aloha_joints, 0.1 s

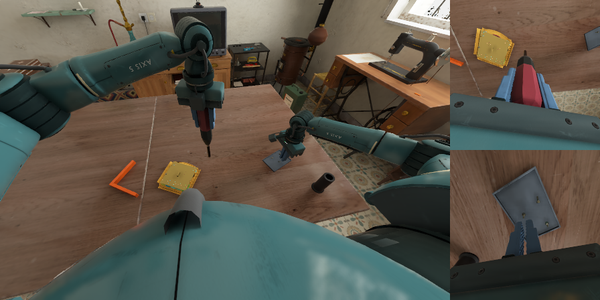R joints 49 58 -68 90 -111 76 -66, 448 -353 36, 0 0 -100, 99 11 0, 6. L joints 91 9 -80 84 -91 100 55, 456 -24 285, 0 0 -100, -34 -94 0, 33. Torso joints 420. Base. Camera 104 -15 583, 62 -12 -77, -20 -98 0
[1.582, 0.150, -1.401, 1.460, -1.581, 1.742, 0.963, 0.30, 0.855, 1.018, -1.192, 1.570, -1.931, 1.332, -1.155, 0.06, 0.420, 0.000, 0.000, 0.000]

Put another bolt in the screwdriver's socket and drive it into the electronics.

[1.584, 0.150, -1.399, 1.460, -1.579, 1.744, 0.964, 0.00, 0.853, 1.017, -1.192, 1.568, -1.932, 1.329, -1.156, 0.07, 0.420, 0.000, 0.000, 0.000]
